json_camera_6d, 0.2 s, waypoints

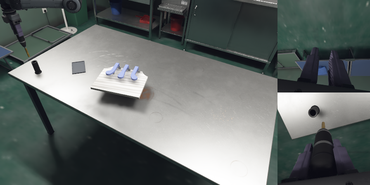R -724 -357 1213, -2 74 67, 80 41 -43, 36. L -1090 -192 1250, -27 44 86, -78 42 -46, 22. Base. Camera 900, 1 -74 -68
{"right": {"position": [-0.724, -0.357, 1.213], "rotation": [0.593, -0.529, 0.606, 0.805, 0.410, -0.429], "gripper": 0.036}, "left": {"position": [-1.090, -0.192, 1.250], "rotation": [0.564, 0.793, -0.228, -0.779, 0.421, -0.465], "gripper": 0.022}, "base": [0.000, 0.000, 0.000]}

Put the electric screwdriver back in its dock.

{"right": {"position": [-0.723, -0.359, 1.212], "rotation": [0.593, -0.530, 0.606, 0.805, 0.410, -0.429], "gripper": 0.000}, "left": {"position": [-1.089, -0.192, 1.251], "rotation": [0.565, 0.793, -0.228, -0.779, 0.421, -0.465], "gripper": 0.022}, "base": [0.000, 0.000, 0.000]}
